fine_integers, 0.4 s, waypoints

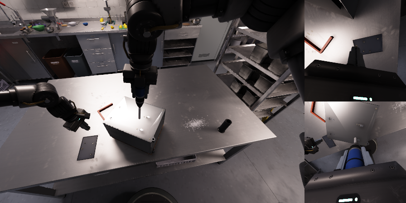R 467 47 1179, 0 10 -100, 0 -100 -9, 37. L 479 375 904, 7 -13 -99, -95 31 -11, 2. Base. Camera 130 0 1498, 68 0 -73, -1 -100 0
46662,4726,117855,-30464,-54,-57,3689,47932,37529,90373,18239,-25262,2339,183,0,0,0

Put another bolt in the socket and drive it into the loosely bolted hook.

50035,-885,120632,-27856,-49,-87,39,49970,26423,101134,20443,-20795,7282,0,-1,0,-1
